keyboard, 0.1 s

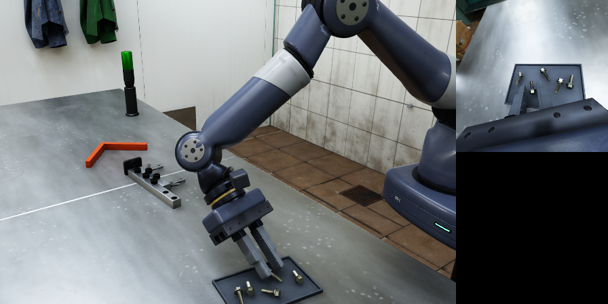R 67 436 552, 53 68 -51, -70 0 -72, 21. Base. Camera 1218, 0 39 92, 100 0 0

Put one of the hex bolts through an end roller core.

> r1 w1 x21
